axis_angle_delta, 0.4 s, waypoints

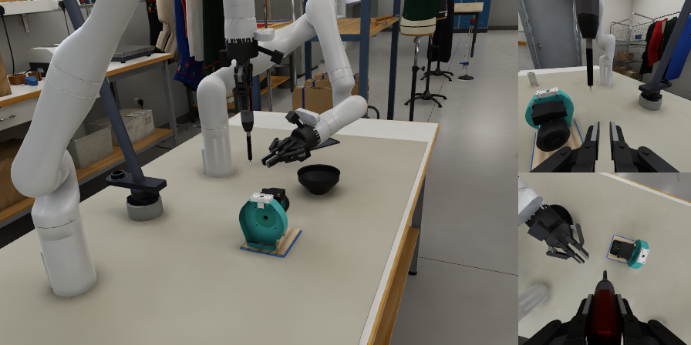R 326 56 342, 0 1 -100, 31 -95 -1, 30. L 346 145 155, -49 -83 -26, -87 50 3, 14. Camera 821 -890 605, -41 82 -39, 90 42 -6

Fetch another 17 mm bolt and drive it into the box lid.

right position: 4.6 -3.2 -1.8; rotation: 0.01 0.01 -1.00 16.3; gripper: 0.0
left position: 5.2 4.8 -1.3; rotation: 0.96 -0.28 0.02 25.8; gripper: 2.0
